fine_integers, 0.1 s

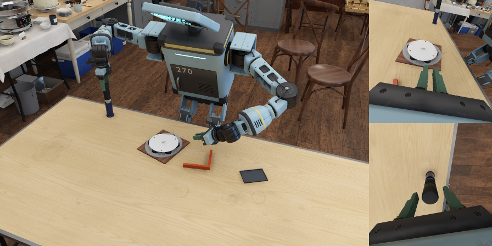R 273 -467 201, 0 0 -100, -96 -27 0, 62. L 427 138 120, -22 -84 -50, -97 26 -1, 12. Base. Camera 1605 540 1090, -76 -30 -58, -37 93 0
27261,-46719,20101,-25011,19003,26,6179,42690,13834,11986,13351,-17492,7763,1221,0,0,0

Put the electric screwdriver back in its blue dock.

27264,-46719,22801,-25024,19015,64,6179,42690,13826,11972,13346,-17481,7768,1221,0,1,0
